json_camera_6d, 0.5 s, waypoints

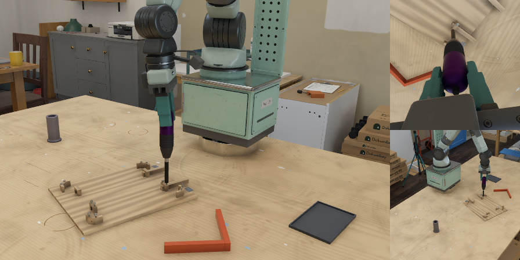R -66 -28 944, 9 94 32, 13 -33 94, 34. Camera 485, 2 -95 -33
{"arm": {"position": [-0.066, -0.028, 0.944], "rotation": [-0.988, 0.045, 0.149, 0.127, -0.325, 0.937], "gripper": 0.034}}

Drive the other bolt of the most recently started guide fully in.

{"arm": {"position": [-0.066, -0.025, 0.945], "rotation": [-0.988, 0.042, 0.149, 0.127, -0.324, 0.937], "gripper": 0.000}}
